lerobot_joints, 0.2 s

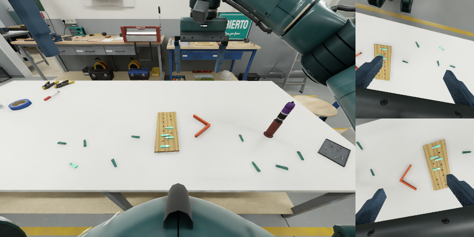R joints 108 13 -74 66 -81 115 -122, 500 -60 407, 0 0 -100, 0 100 0, 110. L joints -6 138 41 99 144 -103 37, 327 261 500, 1 1 -100, 0 100 1, 110. Torso joints 370. Base. Head 0 42. Camera 114 1 544, 74 0 -67, 0 -100 0
{"right_j1.pos": 108.2, "right_j2.pos": 12.9, "right_j3.pos": -73.9, "right_j4.pos": 66.3, "right_j5.pos": -80.8, "right_j6.pos": 115.1, "right_j7.pos": -122.0, "right_grip.pos": 100, "left_j1.pos": -5.7, "left_j2.pos": 138.4, "left_j3.pos": 40.8, "left_j4.pos": 99.1, "left_j5.pos": 144.5, "left_j6.pos": -103.4, "left_j7.pos": 37.2, "left_grip.pos": 100, "t1.pos": 369.8, "forward.pos": 0.0, "left.pos": 0.0, "turn_left.pos": 0.0, "pan.pos": 0.2, "tilt.pos": 42.0}

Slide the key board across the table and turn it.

{"right_j1.pos": 108.1, "right_j2.pos": 13.1, "right_j3.pos": -73.9, "right_j4.pos": 66.5, "right_j5.pos": -80.7, "right_j6.pos": 115.1, "right_j7.pos": -122.0, "right_grip.pos": 100, "left_j1.pos": -5.7, "left_j2.pos": 138.6, "left_j3.pos": 40.8, "left_j4.pos": 99.2, "left_j5.pos": 144.6, "left_j6.pos": -103.4, "left_j7.pos": 37.3, "left_grip.pos": 100, "t1.pos": 369.8, "forward.pos": 4.0, "left.pos": 8.6, "turn_left.pos": 0.0, "pan.pos": 0.2, "tilt.pos": 42.0}
